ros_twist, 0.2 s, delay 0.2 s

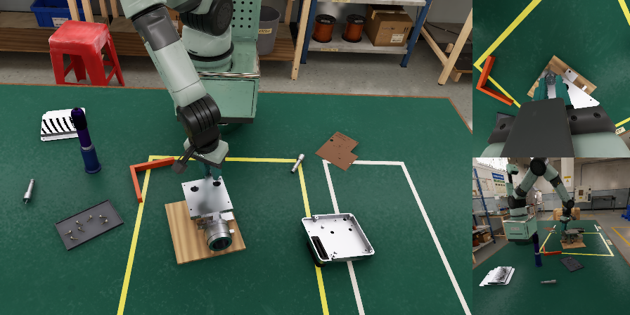R 385 -3 131, -20 12 -97, 47 88 2, 19. Camera 1090 14 869, -72 4 -70, 1 100 5

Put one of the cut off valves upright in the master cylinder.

twist: {linear: {x: -0.004, y: 0.001, z: -0.002}, angular: {x: -0.07, y: -0.17, z: 0.09}}
gripper: {position: 0.018}
